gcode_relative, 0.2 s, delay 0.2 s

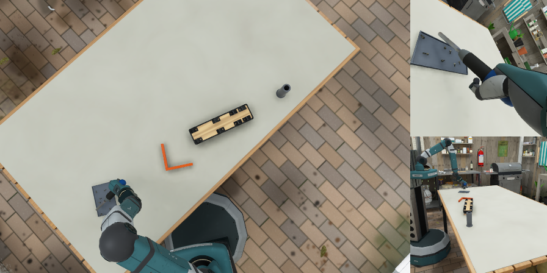R 441 291 59, 15 -11 -98, 63 77 1, 0, tips 36 62 103, 20 35 71, 6 35 70. Base. Camera 432 -86 1386, 11 -3 -99, -22 -98 1

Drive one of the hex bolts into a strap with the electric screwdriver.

G91 G1 X-6.1 Y-1.8 Z-11.5 A-0.6 B1.1 C-0.3 S0.0
